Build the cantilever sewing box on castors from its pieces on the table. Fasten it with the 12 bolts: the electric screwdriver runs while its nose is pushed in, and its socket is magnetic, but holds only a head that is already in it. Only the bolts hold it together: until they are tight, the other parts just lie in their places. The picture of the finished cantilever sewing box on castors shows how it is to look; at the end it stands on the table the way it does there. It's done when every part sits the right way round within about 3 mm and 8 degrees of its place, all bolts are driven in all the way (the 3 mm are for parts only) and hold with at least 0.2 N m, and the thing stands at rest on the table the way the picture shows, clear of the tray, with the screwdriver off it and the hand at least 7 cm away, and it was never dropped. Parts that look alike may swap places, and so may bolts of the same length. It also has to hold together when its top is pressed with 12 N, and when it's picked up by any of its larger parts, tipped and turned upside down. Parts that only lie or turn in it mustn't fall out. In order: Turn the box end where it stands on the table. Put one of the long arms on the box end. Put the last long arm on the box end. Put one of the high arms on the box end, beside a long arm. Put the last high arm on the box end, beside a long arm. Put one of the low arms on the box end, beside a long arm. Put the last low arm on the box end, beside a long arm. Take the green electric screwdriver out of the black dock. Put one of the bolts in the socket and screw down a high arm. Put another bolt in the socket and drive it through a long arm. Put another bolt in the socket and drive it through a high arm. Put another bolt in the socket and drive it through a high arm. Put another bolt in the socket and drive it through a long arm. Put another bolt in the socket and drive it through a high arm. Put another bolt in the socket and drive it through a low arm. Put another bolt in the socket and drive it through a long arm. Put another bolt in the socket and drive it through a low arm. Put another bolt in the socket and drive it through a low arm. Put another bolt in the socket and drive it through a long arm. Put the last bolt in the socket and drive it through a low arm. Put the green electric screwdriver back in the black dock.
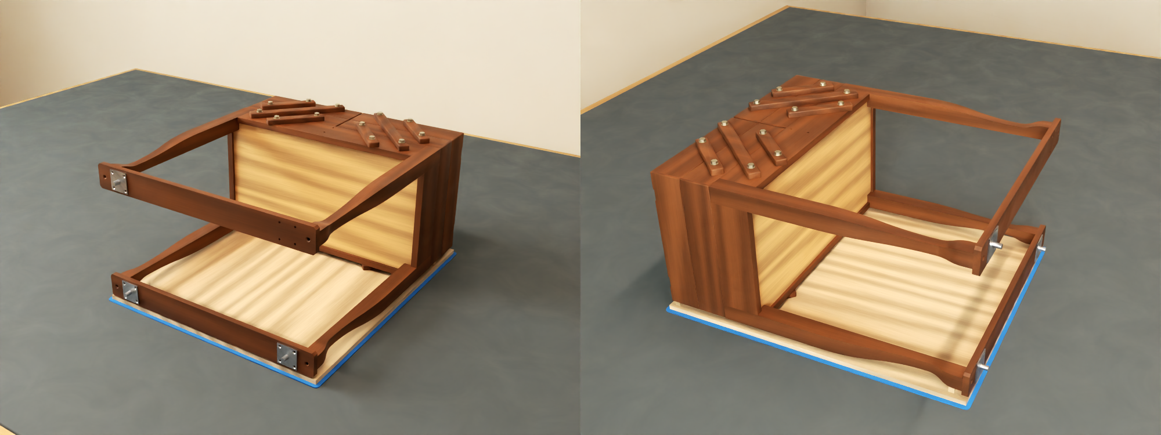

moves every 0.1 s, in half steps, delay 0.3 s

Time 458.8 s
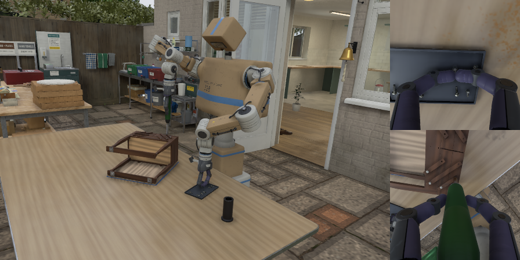C515 R465584648497600503516498599022t500482645i500521645e447496693 L516658574500600500550500586000t500508628i500493629e558566551

L499488502t500497499
L501488503i500504498
hold
R500516507
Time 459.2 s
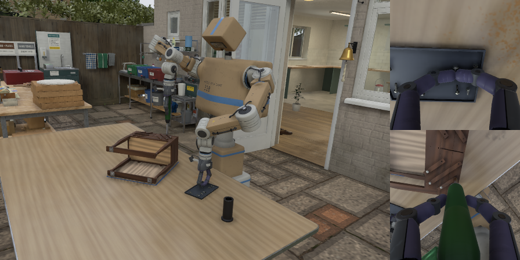C515 R465584648497600503516498599022t500482645i500521645e447496693 L516657574500600500550500586000t500508629i500494629e558565551

hold
hold
hold
hold
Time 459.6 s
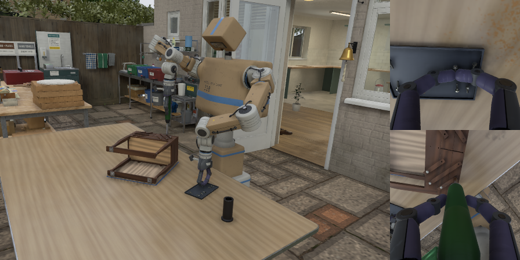C515 R465584648497600503517498599022t500482645i500521645e447497693 L516656574500600500550500586000t500508629i500494629e558565551

L501496503t500494497i500508495
L501490503t500491494i500514491e496492495
L501486503t500490493i500516489
L501484503t500489493
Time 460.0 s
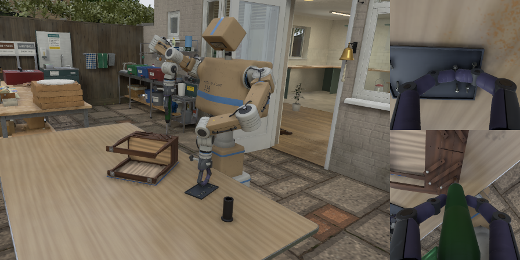C515 R465584648497600503517498599022t500482645i500521645e447497693 L516656574500600500550500586000t500508629i500494629e558565551

L499484502
L499486502
L501490503
Lt500490493
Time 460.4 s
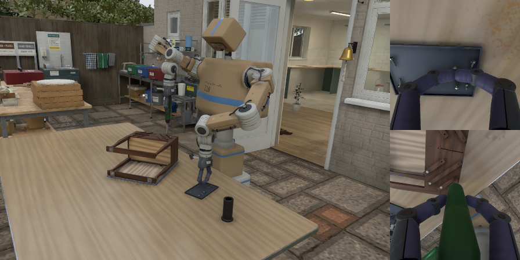C515 R465584648497600503517498599022t500482645i500521645e447497694 L516654574500600500550500586000t500507629i500494630e558563550

hold
hold
hold
hold
